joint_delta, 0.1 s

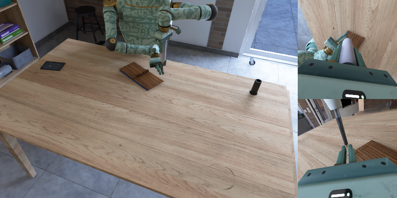R joints 76 -8 -109 95 13 -102 -49, 484 183 64, 89 40 -21, 41 -91 0, 8. L joints 127 42 -97 105 147 -116 -17, 495 187 245, -1 0 -100, 88 -47 0, 36. Torso joints 211. Base. Camera 1688 298 948, -72 -12 -68, -17 99 1

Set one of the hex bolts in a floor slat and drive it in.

R500500500499500501500501 L501500501499503497496490 B500500500
